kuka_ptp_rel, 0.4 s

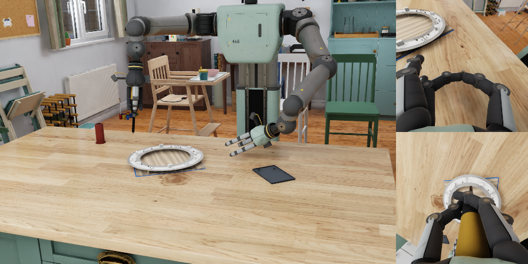R joints 93 45 -91 75 -75 -5 -90, 688 -326 226, 29 4 -96, -82 -50 -27, 21, tips 0 -2 143, 23 -7 141, 0 37 147, -23 -10 140. L joints 58 28 -79 54 -69 42 90, 517 64 50, -30 -82 -49, -94 34 0, 0, tips 0 9 129, 23 -78 145, 0 -5 130, -23 -78 145. Torso joints 755. Base. Camera 2207 493 622, -90 -33 -28, -33 94 -4

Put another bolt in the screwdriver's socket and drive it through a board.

R: PTP_REL {A1 0.00, A2 -0.11, A3 -0.02, A4 -0.12, A5 -0.01, A6 0.00, A7 -0.01}
R: GRIP(6.0)
L: PTP_REL {A1 0.06, A2 -0.08, A3 -0.13, A4 -0.22, A5 -0.03, A6 0.16, A7 -0.11}
SET_base({forward 0.0, left 0.2, turn_left 2.65})
